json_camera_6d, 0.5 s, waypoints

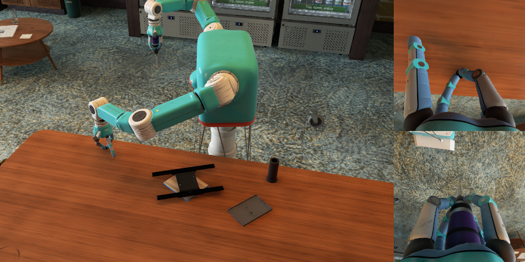R -217 -448 2157, 1 81 58, -77 -36 52, 23, tips 0 -15 122, 18 0 122, 0 21 122, -18 0 122. L -416 71 1838, 0 81 58, -80 35 -49, 3, tips 0 8 124, 84 0 118, 0 -9 124, -79 0 120. Base. Camera 1156, 1 -81 -58
{"right": {"position": [-0.217, -0.448, 2.157], "rotation": [-0.635, 0.457, -0.623, -0.772, -0.360, 0.523], "gripper": 0.023, "thumb": [0.000, -0.015, 0.122], "index": [0.018, 0.000, 0.122], "middle": [0.000, 0.021, 0.122], "ring": [-0.018, 0.000, 0.122]}, "left": {"position": [-0.416, 0.071, 1.838], "rotation": [0.601, 0.467, -0.649, -0.800, 0.346, -0.491], "gripper": 0.003, "thumb": [0.000, 0.008, 0.124], "index": [0.084, 0.000, 0.118], "middle": [0.000, -0.009, 0.124], "ring": [-0.079, 0.000, 0.120]}, "base": [0.000, 0.000, 0.000]}

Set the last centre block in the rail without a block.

{"right": {"position": [-0.216, -0.448, 2.156], "rotation": [-0.635, 0.457, -0.623, -0.772, -0.361, 0.523], "gripper": 0.007, "thumb": [0.000, 0.007, 0.108], "index": [-0.020, 0.005, 0.087], "middle": [0.001, -0.019, 0.090], "ring": [0.018, 0.005, 0.092]}, "left": {"position": [-0.414, -0.023, 1.773], "rotation": [0.600, 0.467, -0.649, -0.800, 0.346, -0.490], "gripper": 0.000, "thumb": [0.000, 0.000, 0.120], "index": [0.087, 0.000, 0.116], "middle": [0.000, 0.002, 0.118], "ring": [-0.079, 0.000, 0.120]}, "base": [0.000, 0.000, 0.000]}
